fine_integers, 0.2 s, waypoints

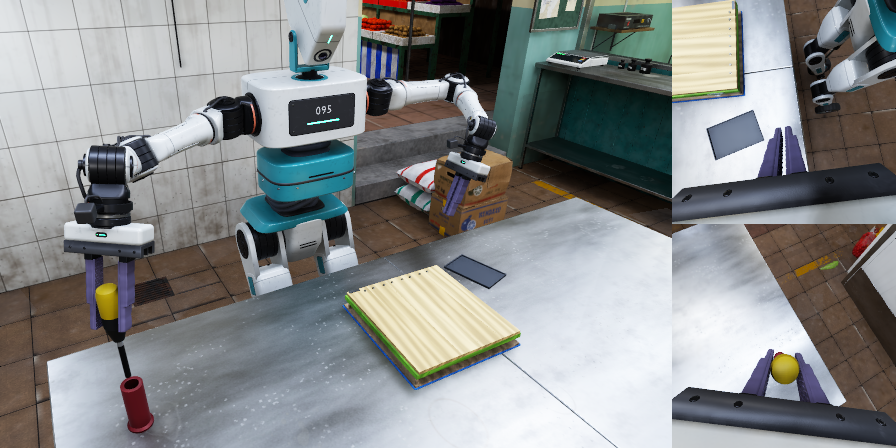R 553 -633 1016, 26 -20 -94, -61 -79 0, 37. L 330 333 888, 1 -34 -94, -100 0 0, 6. Base. Camera 1297 -650 1555, -75 46 -47, 51 86 2
55332,-63283,101552,28338,-9610,4809,3706,33019,33327,88847,20395,-20336,3602,577,0,0,0

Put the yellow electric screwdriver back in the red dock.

55272,-63204,99952,28343,-9601,4809,2711,33018,33333,88843,20394,-20334,3605,788,2,-1,-2
